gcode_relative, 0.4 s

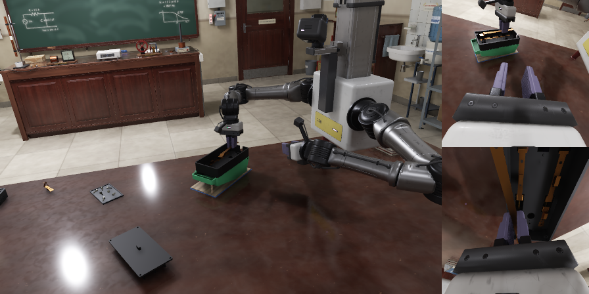R 474 -148 171, 3 11 -99, 77 -63 -4, 10. L 357 193 279, 15 -95 -26, -99 -15 -3, 29. Base. Camera 847 1183 779, -21 -89 -41, -96 26 -6

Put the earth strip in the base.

T1 G91 G1 X16.3 Y-31.3 Z-31.1 A-5.3 B1.6 C-9.7 S0.0
T2 G91 G1 X-1.9 Y8.0 Z1.6
